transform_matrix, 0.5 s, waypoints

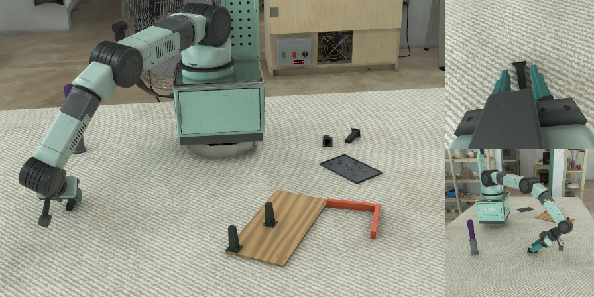R 334 -402 36, -76 5 -64, 6 100 1, 40. Camera 1819 -7 840, -91 0 -42, 3 100 -4
matrix: -0.644 0.056 -0.763 0.334 0.029 0.998 0.049 -0.402 0.765 0.009 -0.644 0.036; gripper: 0.040

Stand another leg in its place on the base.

matrix: -0.652 0.061 -0.756 0.334 0.032 0.998 0.053 -0.402 0.758 0.010 -0.652 0.022; gripper: 0.030
